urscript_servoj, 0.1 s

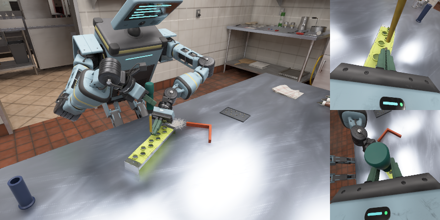R joints 90 35 -28 94 96 -99 -39, 548 -172 243, 2 70 -71, 100 -2 0, 29. L joints 110 14 -104 97 18 -28 -111, 535 -152 75, 44 -77 -46, -87 -50 0, 2. Torso joints 353. Base. Camera 1145 -542 601, -70 52 -49, 60 80 0
servoj([1.5709, 0.6133, -0.4884, 1.6411, 1.6790, -1.7255, -0.6826]) # right
rq_move(188) # right
servoj([1.9193, 0.2368, -1.8162, 1.6991, 0.3091, -0.4805, -1.9350]) # left
rq_move(251) # left
set_torso([0.353])
set_base([0.000, 0.000, 0.0000])

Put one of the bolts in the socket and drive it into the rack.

servoj([1.5715, 0.6133, -0.4874, 1.6409, 1.6812, -1.7259, -0.6821]) # right
rq_move(255) # right
servoj([1.9192, 0.2049, -1.8188, 1.6546, 0.3183, -0.4681, -1.9351]) # left
rq_move(255) # left
